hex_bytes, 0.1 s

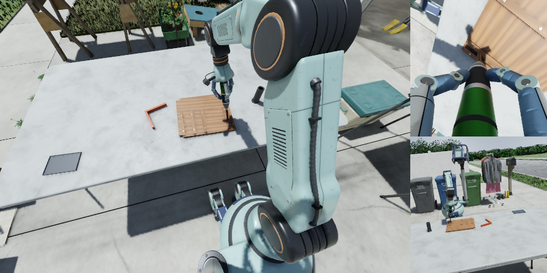R 94 478 467, 21 94 -25, -20 29 94, 27, tips 0 -23 146, 19 9 146, -17 13 146. Base. Head -14 62. Camera 650, 0 88 47, 100 0 0

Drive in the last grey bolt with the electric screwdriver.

79887879C6F78A07F7E99800800800800800800800800800800800800800800
